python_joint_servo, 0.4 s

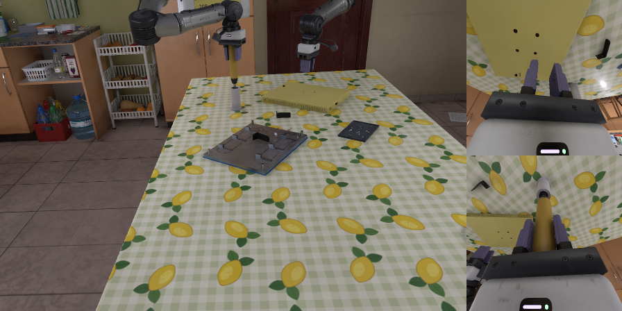R joints 72 22 -87 123 74 -96 -40, 355 -19 220, 0 0 -100, -64 -77 0, 31. L joints 71 61 -94 119 75 -75 97, 413 277 148, -3 -5 -100, 61 -79 2, 24. Torso joints 379. Base. Camera 1803 -428 571, -85 23 -47, 28 96 -6
right.servo_j([1.260, 0.378, -1.519, 2.147, 1.294, -1.673, -0.696])
right.gripper.move(0.031)
left.servo_j([1.231, 1.058, -1.634, 2.073, 1.301, -1.310, 1.697])
left.gripper.move(0.024)
torso.move(0.379)
base.move(0.000, 0.000, 0.000)

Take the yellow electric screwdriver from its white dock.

right.servo_j([1.397, 0.365, -1.443, 2.169, 1.472, -1.714, -0.657])
right.gripper.move(0.000)
left.servo_j([1.139, 0.938, -1.576, 1.626, 1.548, -1.194, 1.561])
torso.move(0.382)
